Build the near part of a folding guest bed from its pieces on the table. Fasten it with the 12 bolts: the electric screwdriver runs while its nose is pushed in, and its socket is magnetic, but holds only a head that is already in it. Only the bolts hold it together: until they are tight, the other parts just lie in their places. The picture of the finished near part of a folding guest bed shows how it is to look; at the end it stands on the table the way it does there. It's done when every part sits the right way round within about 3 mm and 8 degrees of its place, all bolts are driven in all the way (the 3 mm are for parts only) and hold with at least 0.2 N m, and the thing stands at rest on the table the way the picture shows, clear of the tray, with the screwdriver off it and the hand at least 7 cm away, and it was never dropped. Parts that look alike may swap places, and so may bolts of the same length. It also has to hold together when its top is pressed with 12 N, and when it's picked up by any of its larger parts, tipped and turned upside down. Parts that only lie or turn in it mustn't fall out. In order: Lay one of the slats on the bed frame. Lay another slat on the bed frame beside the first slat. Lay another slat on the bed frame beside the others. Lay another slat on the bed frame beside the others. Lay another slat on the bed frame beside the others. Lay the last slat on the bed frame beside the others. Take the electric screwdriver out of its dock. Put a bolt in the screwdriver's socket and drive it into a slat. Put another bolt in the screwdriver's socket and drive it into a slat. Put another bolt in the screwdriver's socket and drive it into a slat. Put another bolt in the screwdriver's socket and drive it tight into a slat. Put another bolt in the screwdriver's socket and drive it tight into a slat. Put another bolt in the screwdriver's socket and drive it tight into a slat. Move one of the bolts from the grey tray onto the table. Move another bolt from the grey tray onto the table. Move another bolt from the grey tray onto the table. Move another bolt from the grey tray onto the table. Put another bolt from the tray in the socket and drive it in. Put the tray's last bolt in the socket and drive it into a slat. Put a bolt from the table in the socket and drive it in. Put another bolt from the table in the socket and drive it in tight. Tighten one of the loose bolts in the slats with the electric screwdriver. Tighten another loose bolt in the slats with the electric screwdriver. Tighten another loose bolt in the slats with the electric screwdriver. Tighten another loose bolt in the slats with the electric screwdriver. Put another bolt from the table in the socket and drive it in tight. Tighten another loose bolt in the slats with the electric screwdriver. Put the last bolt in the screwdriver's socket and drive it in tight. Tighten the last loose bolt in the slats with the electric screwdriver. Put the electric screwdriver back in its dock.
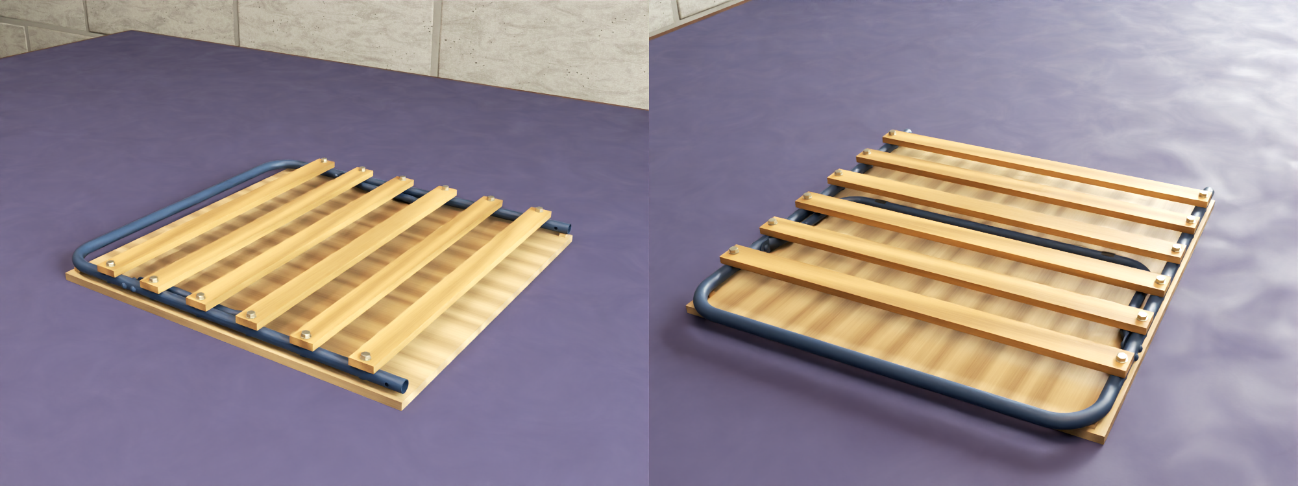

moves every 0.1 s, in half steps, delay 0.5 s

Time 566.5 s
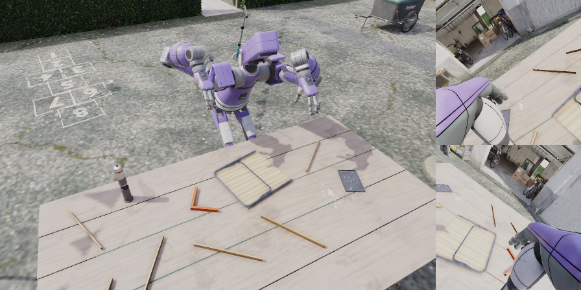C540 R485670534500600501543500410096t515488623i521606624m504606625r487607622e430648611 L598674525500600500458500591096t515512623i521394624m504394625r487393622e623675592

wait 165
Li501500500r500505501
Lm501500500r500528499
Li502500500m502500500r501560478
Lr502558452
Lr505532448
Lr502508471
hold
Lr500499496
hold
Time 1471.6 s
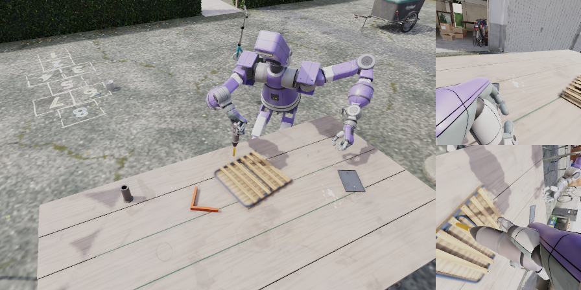C540 R519710510490563423591537519000t570593579i521538585m505539574r488543547e492709599 L654743528441579482471500596004t517467606i518439607m506457574r490460566e701660613

L526524461517444485500
L526532461518446487500
L521540466519454489500
L518542472516464492500
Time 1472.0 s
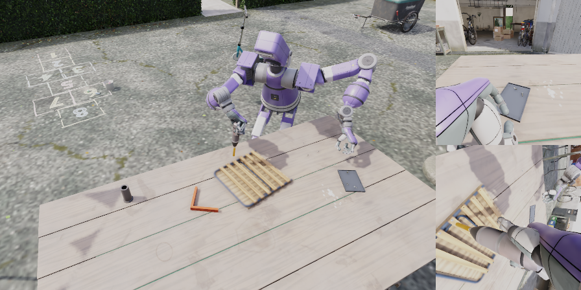C540 R519710510490563423591537519000t570593579i521538585m505539574r488543547e492709599 L662746520461585465433500574004t517467606i518439607m506457574r490460566e699659600

L511534481511474495500
L506518490
hold
hold
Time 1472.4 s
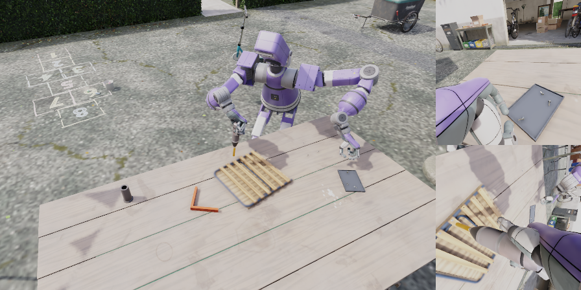C540 R519710510490563423591537519000t570593579i521538585m505539574r488543547e492709599 L668752512484593466409500542004t517467606i518439607m506457574r490460566e699675586

hold
hold
hold
hold
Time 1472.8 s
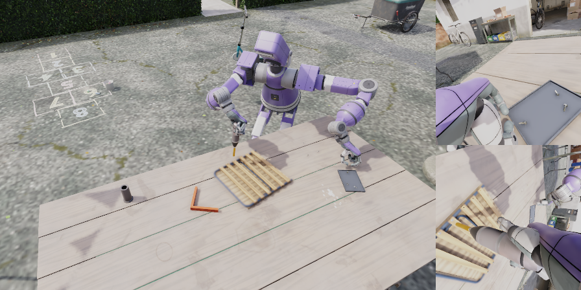C540 R519710510491563423591537519000t570593579i521538585m505539574r488543547e492709599 L671758509492595471404501528004t517467606i518439607m506457574r490460566e698683581

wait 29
L499500498
L497506493501500502500
L496512486
L494518483
L493520481
L495520485
L498520490
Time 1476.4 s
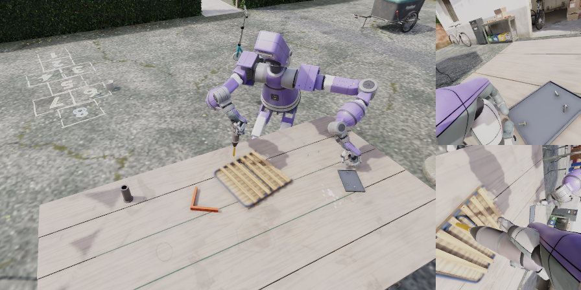C540 R519710510491563423591537519000t570593579i521538585m505539574r488543547e492709599 L670758509492595470404501528004t517467606i518439607m506457574r490460566e698684581

L498516496
L499512498
hold
hold
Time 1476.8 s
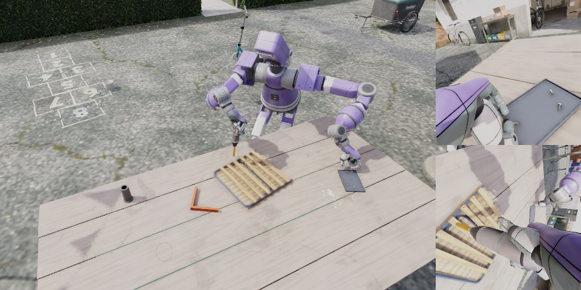C540 R519710510491563423591537519000t570593579i521538585m505539574r488543547e492709599 L669762505491595471404500528004t517467606i518439607m506457574r490460566e696690578

hold
hold
hold
hold
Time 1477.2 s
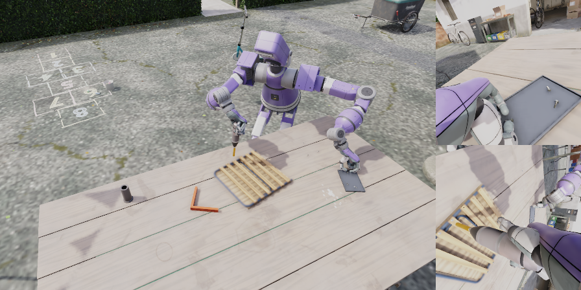C540 R519710510491563423591537519000t570593579i521538585m505539574r488543547e492709599 L669765504491595471404500529004t517467606i518439607m506457574r490460566e696692577

L500500500
L500502500
hold
L500504500
hold
L501504502
hold
L500500500
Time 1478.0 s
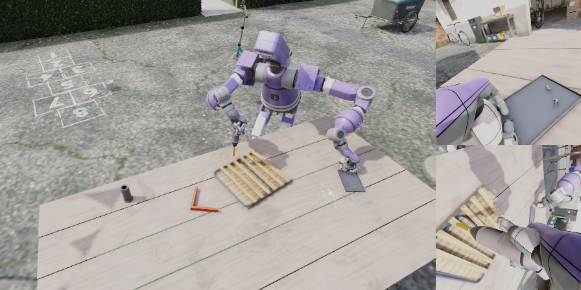C540 R519710510491563423591537519000t570593579i521538585m505539574r488543547e492709599 L669765504491595471404500529004t517467606i518439607m506457574r490460566e696692577

Lt500501500
L500500500
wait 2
Lt499500500
hold
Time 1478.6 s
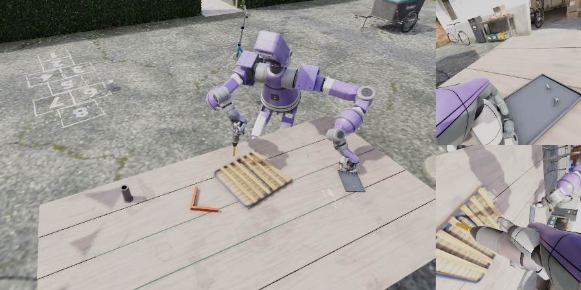C540 R519710510491563423591537519000t570593579i521538585m505539574r488543547e492709599 L669766504491595471404500528005t518467606i518439607m506457574r490460566e696692577

hold
L500504500
Lt500499500
Lt500497499i500503499m500500499r500500499
L501504502t501496498i501504498m500500497r500500497
Lt500496498
Lt500497499i501503499m500500497r500500497
Li500502500m500500497r500500497
L500500500t500498500m500500497
Lt500497500i500501500m500500497r500499497
Li500502500m500500497r500499497
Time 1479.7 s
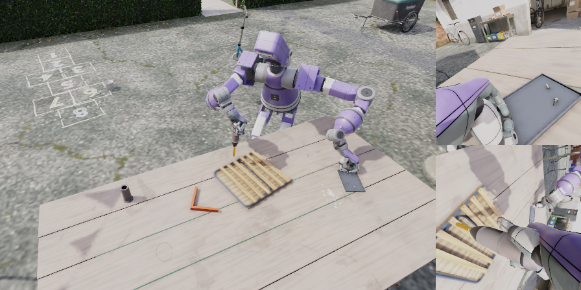C540 R518710510491563423591537519000t570593579i521538585m505539574r488543547e492709599 L668766504491595471404500529000t518464605i519442606m507457571r490460563e696693577

Lm500500497
Lt499498500i500502500m500500497r500499498
Lt499502502i500498502m500500506r500501506
Lt499503502r500501506
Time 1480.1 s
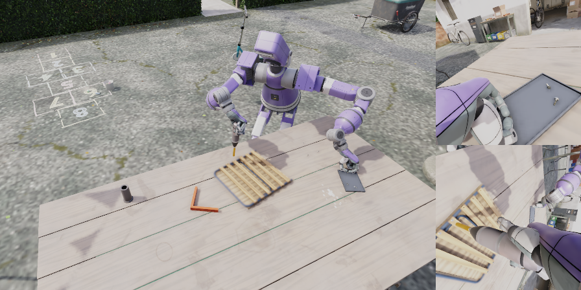C540 R519710510491563423591537519000t570593579i521538585m505539574r488543547e492709599 L668766504491595471404500528000t519462605i519444606m507457568r490460560e696693577

L502502499t499501502i500500502m500499508r500501508
L502504499t499496501i500504501
hold
Lt500496500i500503500
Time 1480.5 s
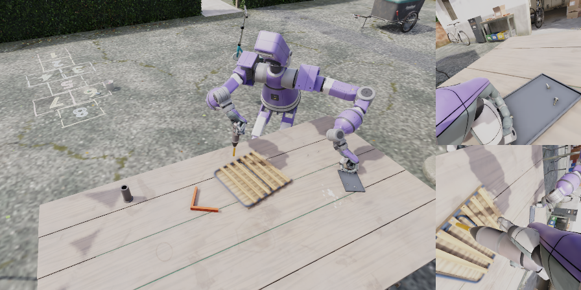C540 R519710510491563423591537519000t570593579i521538585m505539574r488543547e492709599 L668766504491595471404500529000t518461605i519446606m507457566r490459558e696693577

Lt500499499i500502499r500500499
Lt501497497i501504497m500500497r500500497
hold
Lt501496498i501505498m500500497r500500497
